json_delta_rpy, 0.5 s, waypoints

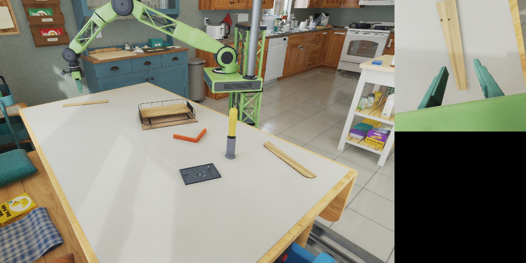R 1044 -49 91, -1 -1 -100, 26 -97 1, 56. Base. Camera 453 1615 600, -11 -88 -47, -99 13 -1

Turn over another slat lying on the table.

{"arm": {"position": {"x": 100.0, "y": 25.0, "z": -44.2}, "rotation": {"roll": -0.2, "pitch": -0.6, "yaw": -5.0}}, "base": {"forward": -0.1, "left": 0.2, "turn_left": 0.0}}
